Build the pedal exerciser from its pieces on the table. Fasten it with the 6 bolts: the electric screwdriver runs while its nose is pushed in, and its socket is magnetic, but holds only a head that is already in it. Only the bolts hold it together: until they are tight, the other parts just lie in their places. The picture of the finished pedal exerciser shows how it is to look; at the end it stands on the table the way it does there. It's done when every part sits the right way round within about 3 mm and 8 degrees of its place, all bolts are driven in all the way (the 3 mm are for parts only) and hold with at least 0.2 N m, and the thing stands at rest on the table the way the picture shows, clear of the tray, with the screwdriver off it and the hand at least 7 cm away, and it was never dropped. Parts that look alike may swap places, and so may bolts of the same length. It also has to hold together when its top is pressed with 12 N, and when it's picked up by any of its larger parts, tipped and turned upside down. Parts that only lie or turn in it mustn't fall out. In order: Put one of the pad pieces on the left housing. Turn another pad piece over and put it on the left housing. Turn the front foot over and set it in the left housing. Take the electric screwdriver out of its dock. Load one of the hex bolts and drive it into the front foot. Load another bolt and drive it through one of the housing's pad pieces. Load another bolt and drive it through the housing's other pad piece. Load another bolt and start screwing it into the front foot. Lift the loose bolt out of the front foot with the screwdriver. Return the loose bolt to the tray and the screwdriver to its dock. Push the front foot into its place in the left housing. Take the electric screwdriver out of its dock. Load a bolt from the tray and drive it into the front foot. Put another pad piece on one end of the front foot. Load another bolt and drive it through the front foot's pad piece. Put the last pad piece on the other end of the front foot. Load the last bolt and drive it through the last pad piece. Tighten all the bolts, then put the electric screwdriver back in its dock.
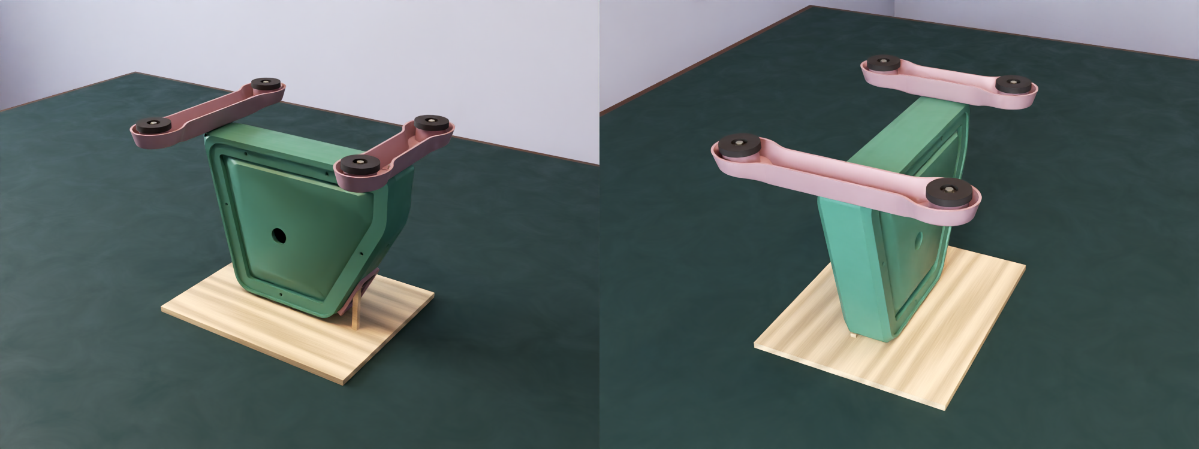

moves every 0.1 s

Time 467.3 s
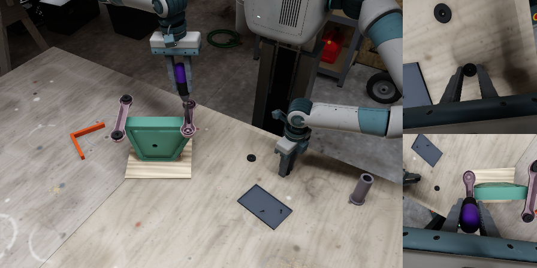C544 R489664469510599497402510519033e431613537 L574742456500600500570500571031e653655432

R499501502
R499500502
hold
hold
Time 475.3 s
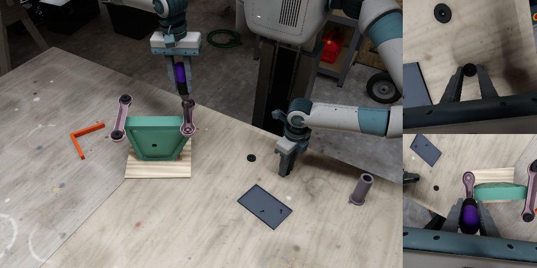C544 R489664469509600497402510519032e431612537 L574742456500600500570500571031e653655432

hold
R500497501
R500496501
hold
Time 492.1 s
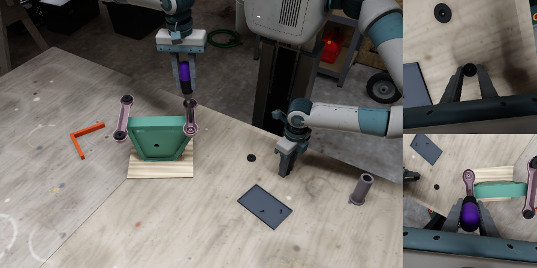C544 R491663472507600497402508519032e432612537 L574742456500600500570500571031e653655432

R500499501
hold
hold
hold
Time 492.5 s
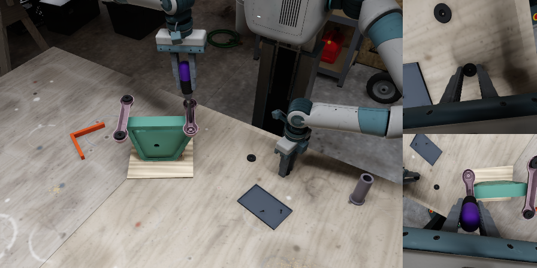C544 R491663472507600497402507519033e432612537 L574742456500600500570500571031e653655432

hold
hold
hold
R500498501
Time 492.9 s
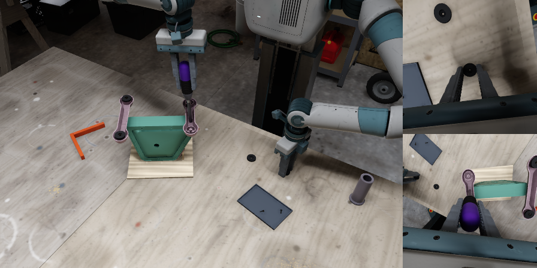C544 R491663472507600497402507519033e432611537 L574742456500600500570500571031e653655432

hold
hold
hold
hold
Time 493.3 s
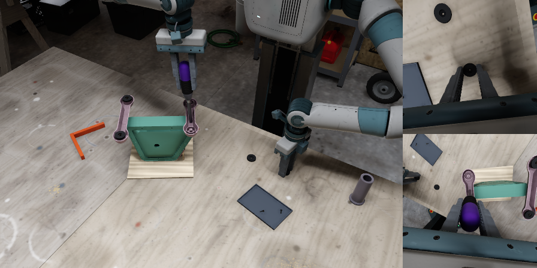C544 R491663471507600497402508519033e432612537 L574742456500600500570500571031e653655432

hold
hold
hold
hold
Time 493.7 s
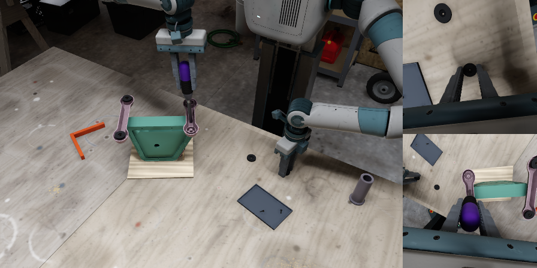C544 R491663471507600496402508519033e432612537 L574742456500600500570500571031e653655432

hold
hold
hold
hold
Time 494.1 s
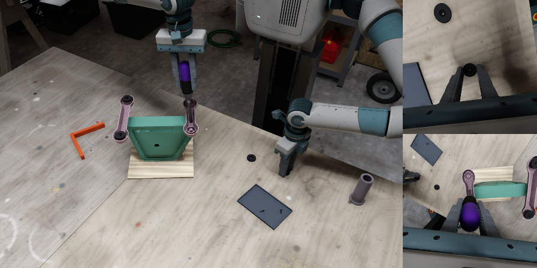C544 R491663471507600496402508519033e432612537 L574742456500600500570500571031e653655432

hold
hold
hold
hold
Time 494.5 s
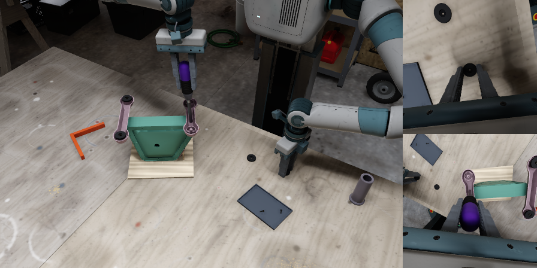C544 R491663472507600497402508519033e432612537 L574742456500600500570500571031e653655432

hold
hold
hold
hold
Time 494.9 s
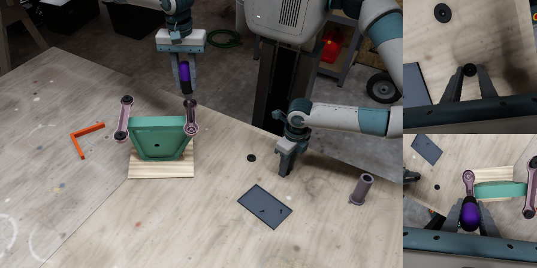C544 R491663472507600497402508519033e432612537 L574742456500600500570500571031e653655432

hold
R500499501
hold
hold
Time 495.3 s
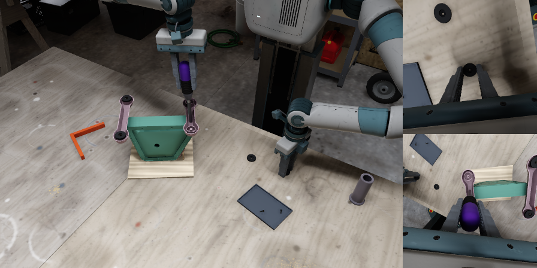C544 R491663472507600497402508519033e432611537 L574742456500600500570500571031e653655433

hold
hold
hold
hold
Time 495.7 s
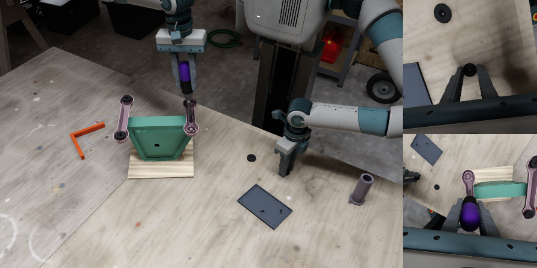C544 R491663472507600497402508519033e432612537 L574742456500600500570500571031e653655433

hold
hold
hold
hold
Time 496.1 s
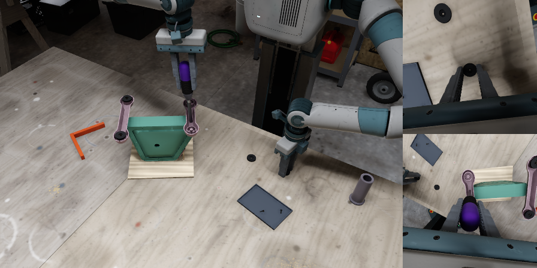C544 R491663471507600496402508519033e432612537 L574742456500600500570500571031e653655432

hold
hold
hold
hold
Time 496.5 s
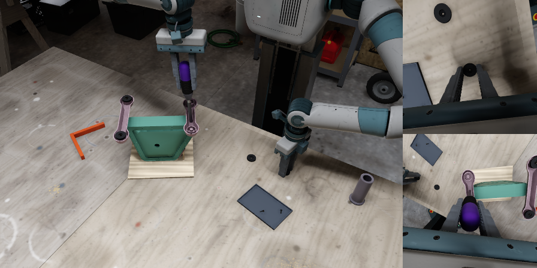C544 R492663471507600496402508519033e432612537 L574742456500600500570500571031e653655433

hold
hold
hold
hold
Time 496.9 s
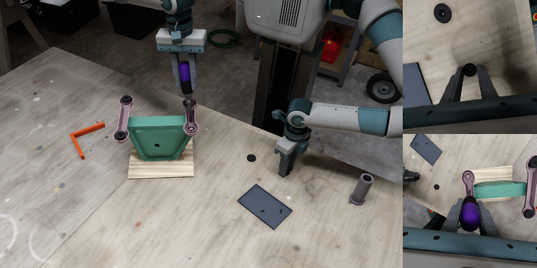C544 R491663472507600497402508519033e432611537 L574742456500600500570500571031e653655432

hold
hold
hold
R500500501
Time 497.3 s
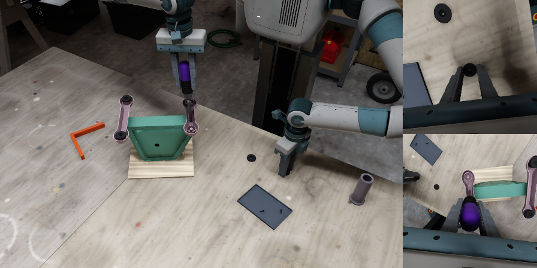C544 R491663472507600497402508519033e432611537 L574742456500600500570500571031e653655432

R500499501
hold
hold
hold
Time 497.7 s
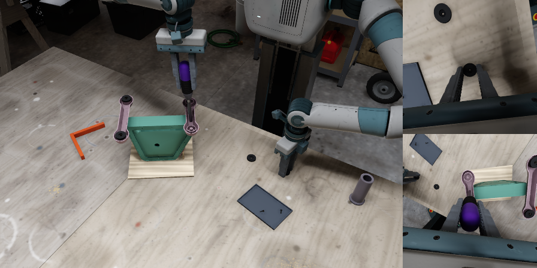C544 R491663472507600497402508519033e432611537 L574742456500600500570500571031e653655433

hold
hold
hold
hold
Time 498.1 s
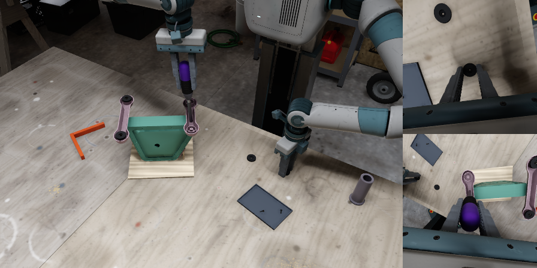C544 R491663472507600496402508519033e432612537 L574742456500600500570500571031e653655432

hold
L500499501500500500519
hold
hold
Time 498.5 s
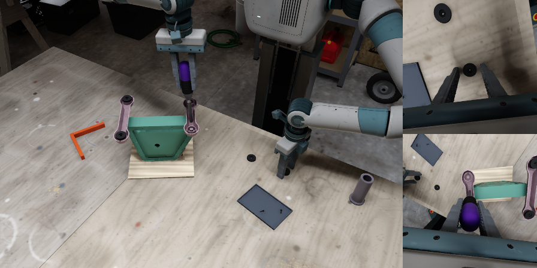C544 R491663471508600496402508519033e431612537 L574742456500600501570500571050e653655432

hold
hold
hold
hold
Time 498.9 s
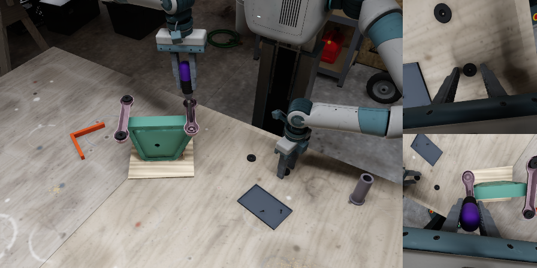C544 R492663471507600496402508519033e432612537 L574742456500600501570500571050e653655432

hold
hold
hold
hold
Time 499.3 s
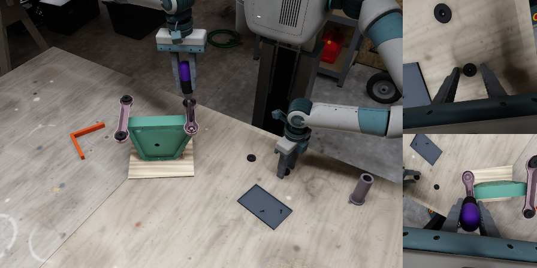C544 R491663472507600497402508519033e432611537 L574742456500600501570500571050e653655432

hold
hold
hold
hold
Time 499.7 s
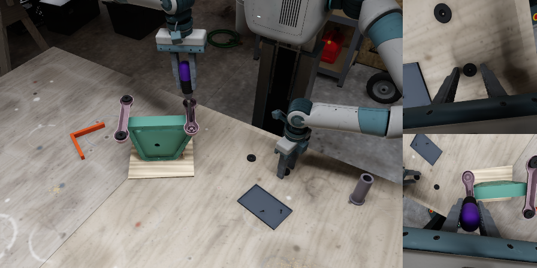C544 R491663472507600497402508519033e432611537 L574742456500600501570500571050e653655432

hold
hold
hold
hold
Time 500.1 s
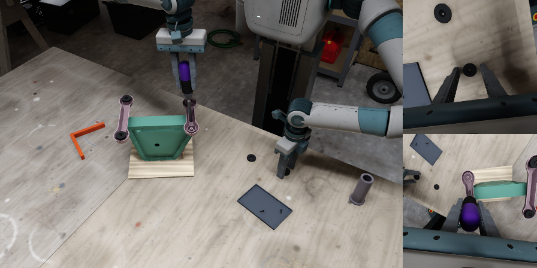C544 R491663472507600496402507519033e432611537 L574742456500600501570500571050e653655432

hold
hold
hold
hold
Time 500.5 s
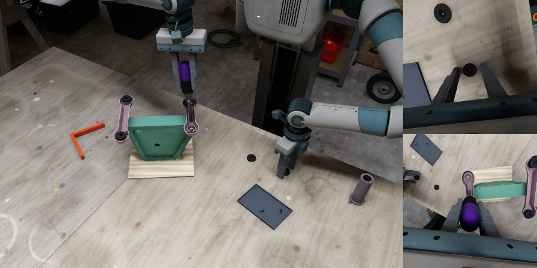C544 R491663472507600496402508519033e432611537 L574742456500600501570500571050e653655432

hold
hold
hold
hold
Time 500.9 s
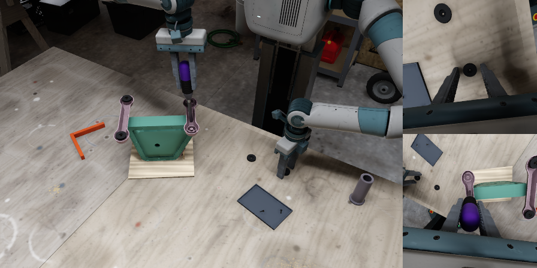C544 R491663471507600496402508519033e432612537 L574742456500600501570500571050e653655432

hold
hold
hold
hold
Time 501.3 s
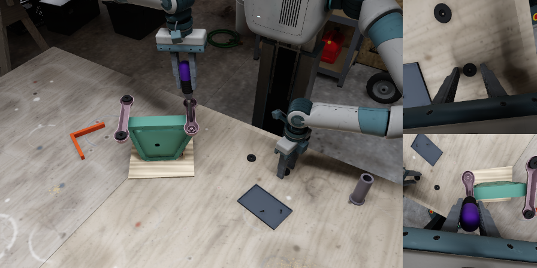C544 R491663471508600496402508519033e431612537 L574742456500600501570500571050e653655432

hold
hold
hold
hold
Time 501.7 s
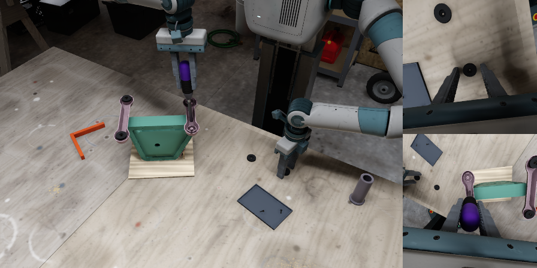C544 R492663472507600496402508519033e432611537 L574742456500600501570500571050e653655432

hold
hold
R499501501
R500500502
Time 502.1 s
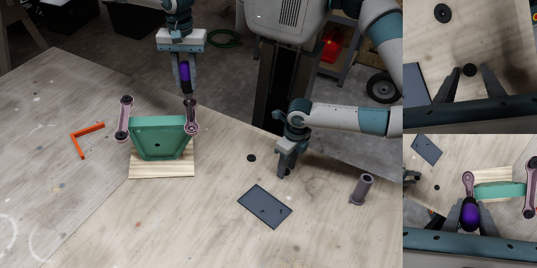C544 R491663472507600496402508519032e432612537 L574742456500600501570500571050e653655432

hold
hold
hold
hold
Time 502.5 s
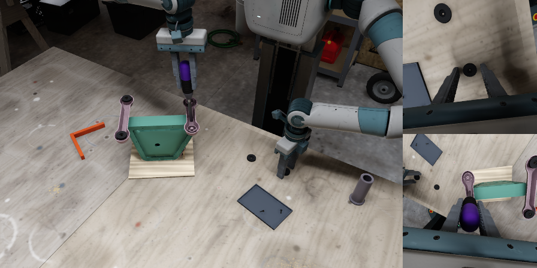C544 R492663472507600496402508519033e432611537 L574742456500600501570500571050e653655432

R499500501
hold
hold
hold
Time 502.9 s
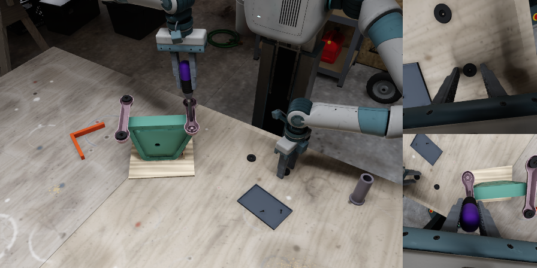C544 R492663472507600497402508519033e432611537 L574742456500600501570500571050e653655432

hold
hold
hold
hold
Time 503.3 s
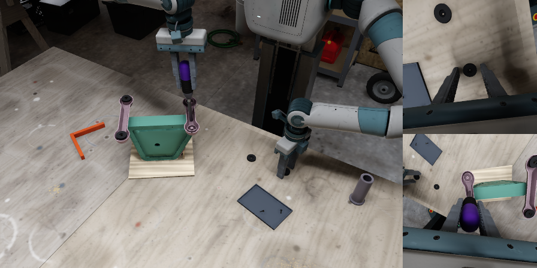C544 R491663472507600497402508519033e432611537 L574742456500600501570500571050e653655432

hold
hold
hold
hold
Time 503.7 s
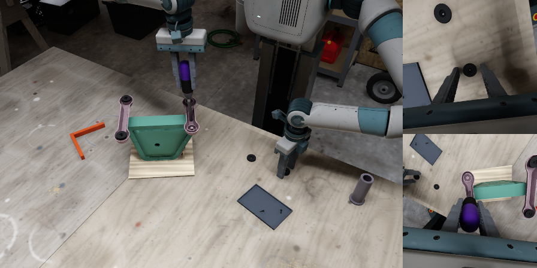C544 R491663472507600497402507519033e432611537 L574742456500600501570500571050e653655432

hold
hold
hold
hold
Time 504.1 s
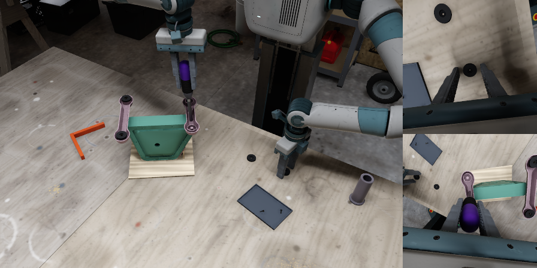C544 R491663472507600497402507519033e432611537 L574742456500600501570500571050e653655432

hold
hold
hold
hold
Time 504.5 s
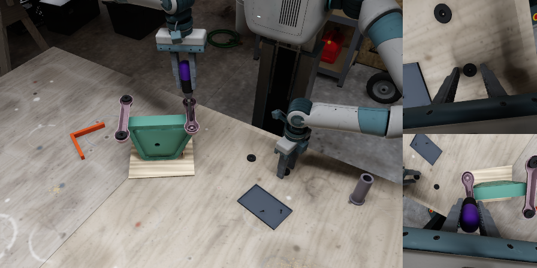C544 R491663472507600497402508519033e432611537 L574742456500600501570500571050e653655432

hold
L500497501
L500494501
L499489501
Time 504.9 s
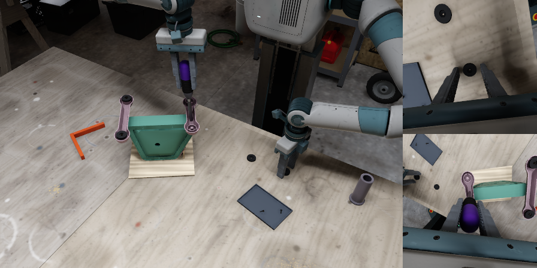C544 R491663472507600497402508519033e432611537 L574741456500600501570500571050e653655432

L497485501500499501500
L493480503500498502500
L488477505500496505530
L480476507500493508500
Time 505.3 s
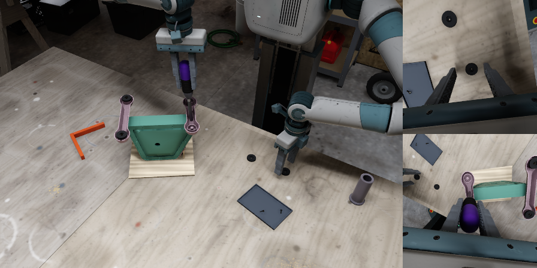C544 R491663472507600497402508519033e432611537 L572735457497600500569502573079e653653432

L471476509500490511500
L461476512500487515500
L453475514501485517500
L450475516502484519500
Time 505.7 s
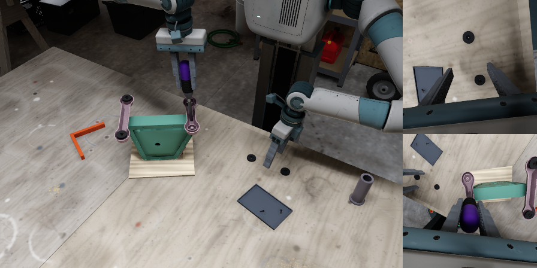C544 R491663472507600497402508519033e432612537 L562729460484599499559510580080e652654432

L448475515503483520500e488512501
L449476515504483520500
L448476514505484521500
L448477514506485521500
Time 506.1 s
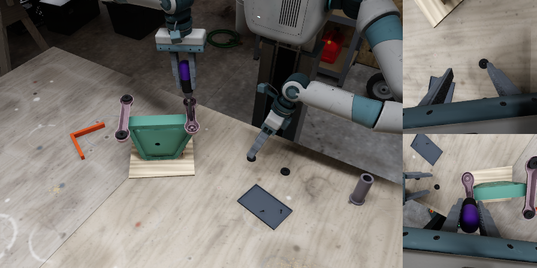C544 R491663472508600496402508519033e432612537 L544720465462592498538518591080e648658432

L448477514506485521500
L447477514507485521500
L447476514508485520500e481527510
R500501500 L448473514509486520500
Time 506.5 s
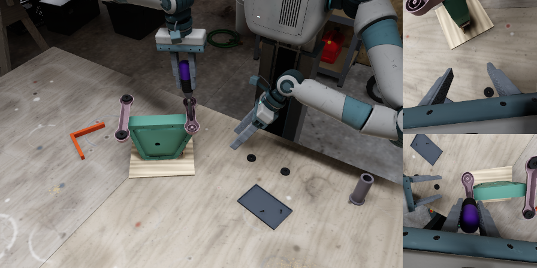C544 R491663472508600497402508519033e432612537 L527713469443582497519517597080e643666435

L449472514509486521500
R500500501 L450472514510487521500
L451475514510488520500e479533518
L453479513510490518500
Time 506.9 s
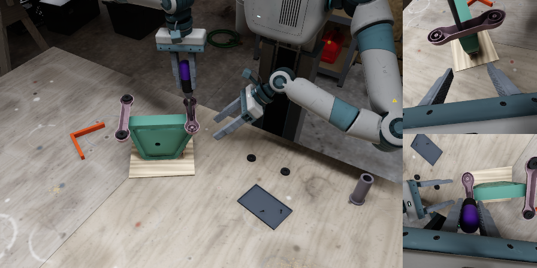C544 R491663472507600496402508519033e432612537 L512705473427569496502508600080e636675439

L454486512508491516500
L456494510507493513500e475528518
L459503507505495510500
L462510503
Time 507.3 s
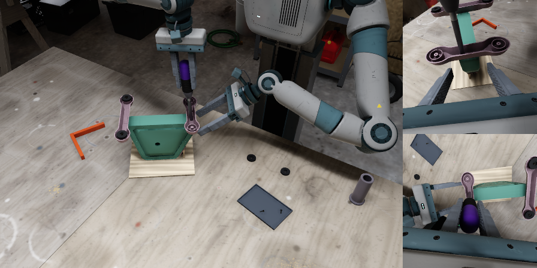C544 R491663472508600496402508519033e432612537 L498704475419559495494500600080e628684445

L466516500
L470517499
L475517499
L481514500
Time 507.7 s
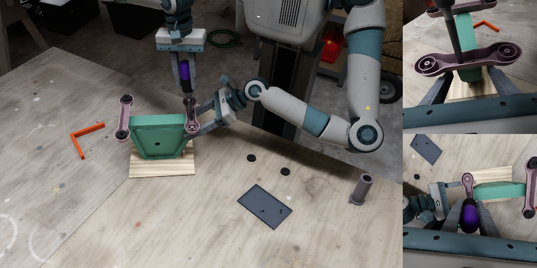C544 R491663472507600497402508519033e432611537 L488709475418558495494500600080e621689448

L486511500
L491508500
L494506500
hold
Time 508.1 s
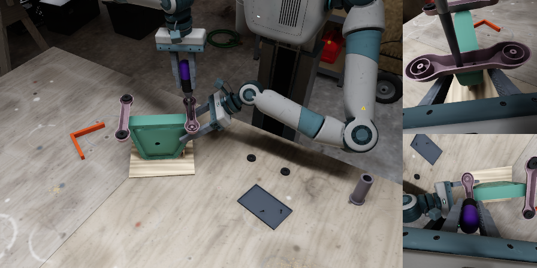C544 R491663472508600497402508519033e432611537 L485712475418557495494500600080e618690450

hold
R501501500
hold
R501500500
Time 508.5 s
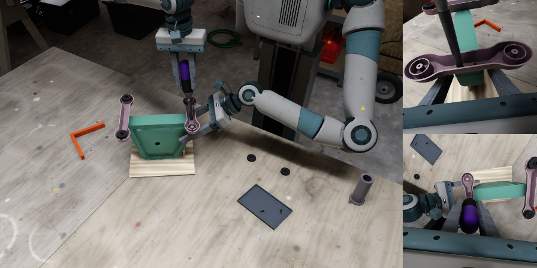C544 R491663472507600497402508519032e432612537 L485712475418557495494500600080e618690450

hold
hold
hold
L501499500
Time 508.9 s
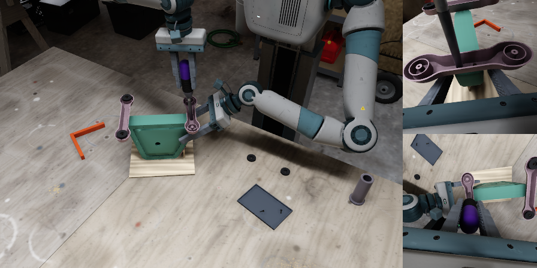C544 R491663472508600497402508519033e432612537 L485712475418557495494500600080e618690450

hold
R500500500
hold
hold
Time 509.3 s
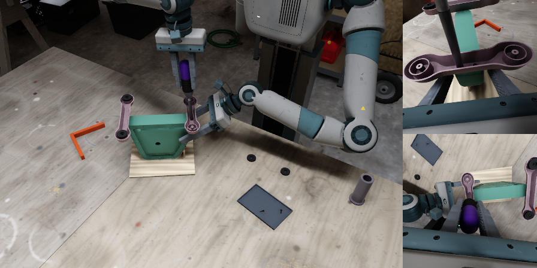C544 R491663472508600497402508519032e432612537 L485712475418557495494500600080e618690450

hold
L501499502500500500476
L502498504500499500500
R500502500 L502498505
